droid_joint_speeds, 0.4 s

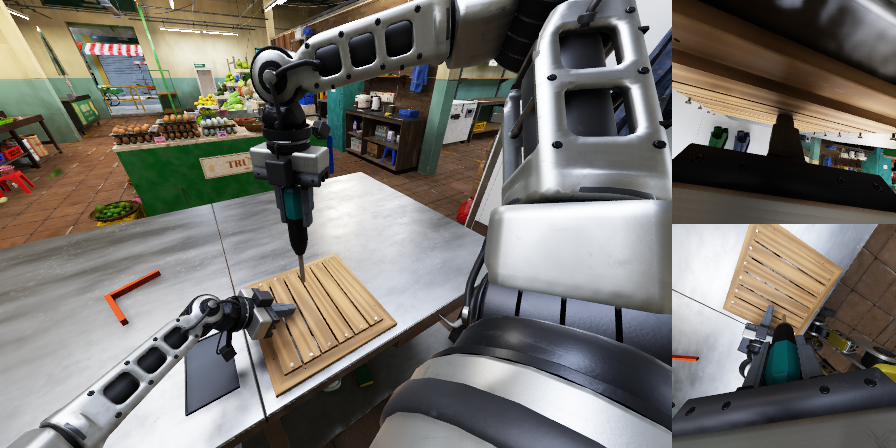R joints -23 135 30 110 -51 76 -79, 390 -271 1080, 0 0 -100, -91 -42 0, 32. L joints 59 -12 -85 44 -70 41 -67, 436 -252 799, -10 -80 -60, 99 -12 0, 0. Torso joints 396. Base. Head -47 33. Camera 101 -65 1290, 57 -61 -54, -73 -68 0

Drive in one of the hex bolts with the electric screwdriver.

[0.00, 0.00, 0.00, 0.00, 0.00, 0.00, 0.00, 1.00, 0.00, 0.00, 0.00, 0.00, 0.00, 0.00, 0.00, 1.00, 0.000, 0.000, 0.000, 0.000, 0.00, 0.00]
